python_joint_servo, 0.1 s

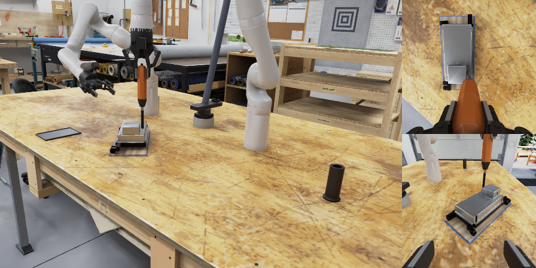R joints -73 63 -53 117 -13 54 128, 349 -285 910, -4 92 -39, 100 5 0, 85. L joints 18 23 -32 86 12 75 80, 399 43 1046, 0 0 -100, -75 67 0, 32. Camera 1137 976 1203, -72 -62 -31, -67 74 5
right.servo_j([-1.272, 1.096, -0.923, 2.050, -0.229, 0.951, 2.232])
right.gripper.move(0.085)
left.servo_j([0.318, 0.401, -0.561, 1.495, 0.216, 1.307, 1.401])
left.gripper.move(0.032)

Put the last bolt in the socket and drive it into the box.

left.servo_j([0.318, 0.400, -0.561, 1.492, 0.215, 1.310, 1.401])
left.gripper.move(0.000)
